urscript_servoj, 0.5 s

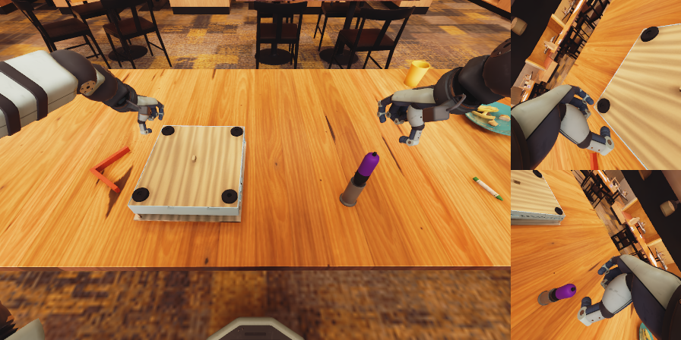R joints 156 55 55 109 69 -18 -50, 473 -268 261, 0 0 -100, 97 26 0, 32, tips 12 9 91, 13 70 92, 5 37 62, -9 34 55. L joints 129 35 42 75 41 -20 -55, 635 282 144, -4 0 -100, -98 22 4, 31, tips 13 -9 91, 13 -70 92, 5 -36 62, -8 -34 55. Torso joints 585. Base. Head 0 50. Camera 131 0 554, 64 0 -77, 0 -100 0
servoj([2.7284, 0.9675, 0.9656, 1.9063, 1.1977, -0.3203, -0.8655]) # right
rq_move(155) # right
set_thumb([0.012, 0.009, 0.091]) # right
set_index([0.013, 0.070, 0.092]) # right
set_middle([0.005, 0.037, 0.062]) # right
set_ring([-0.009, 0.034, 0.055]) # right
servoj([2.2468, 0.6155, 0.7297, 1.3015, 0.7146, -0.3454, -0.9617]) # left
rq_move(156) # left
set_thumb([0.013, -0.009, 0.091]) # left
set_index([0.013, -0.070, 0.092]) # left
set_middle([0.005, -0.036, 0.062]) # left
set_ring([-0.008, -0.034, 0.055]) # left
set_torso([0.585])
set_base([0.000, 0.000, 0.0000])
set_head([-0.0007, 0.8719])

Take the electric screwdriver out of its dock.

servoj([2.7258, 0.9666, 0.9648, 1.9063, 1.1956, -0.3182, -0.8650]) # right
set_thumb([0.013, 0.008, 0.091]) # right
set_index([0.012, 0.070, 0.092]) # right
servoj([2.5929, 0.8120, 0.7341, 1.7106, 0.8943, -0.2989, -0.8993]) # left
set_thumb([0.012, -0.009, 0.091]) # left
set_index([0.012, -0.070, 0.091]) # left
set_middle([0.005, -0.036, 0.061]) # left
set_torso([0.587])
